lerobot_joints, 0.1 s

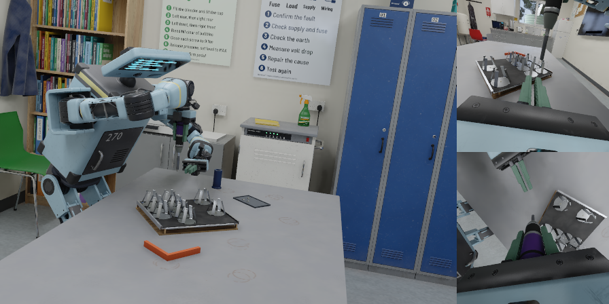R joints 129 7 -79 103 -77 99 6, 380 42 277, 1 1 -100, 100 4 1, 33. L joints 42 66 -48 123 -23 26 -114, 381 134 121, 24 -97 -7, -97 -23 -9, 7. Torso joints 389. Base. Camera 1483 -1687 649, -44 88 -20, 88 47 11
{"right_j1.pos": 129.1, "right_j2.pos": 7.0, "right_j3.pos": -79.1, "right_j4.pos": 103.4, "right_j5.pos": -77.0, "right_j6.pos": 99.1, "right_j7.pos": 6.0, "right_grip.pos": 30, "left_j1.pos": 42.1, "left_j2.pos": 66.3, "left_j3.pos": -48.0, "left_j4.pos": 123.3, "left_j5.pos": -22.8, "left_j6.pos": 26.5, "left_j7.pos": -114.0, "left_grip.pos": 7, "t1.pos": 388.9, "forward.pos": 0.0, "left.pos": 0.0, "turn_left.pos": 0.0}

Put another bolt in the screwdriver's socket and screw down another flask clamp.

{"right_j1.pos": 128.4, "right_j2.pos": 15.2, "right_j3.pos": -79.4, "right_j4.pos": 110.2, "right_j5.pos": -76.3, "right_j6.pos": 99.0, "right_j7.pos": 15.0, "right_grip.pos": 0, "left_j1.pos": 51.5, "left_j2.pos": 69.6, "left_j3.pos": -53.2, "left_j4.pos": 121.8, "left_j5.pos": -33.5, "left_j6.pos": 26.7, "left_j7.pos": -109.9, "left_grip.pos": 8, "t1.pos": 388.5, "forward.pos": 0.0, "left.pos": 0.0, "turn_left.pos": 0.0}
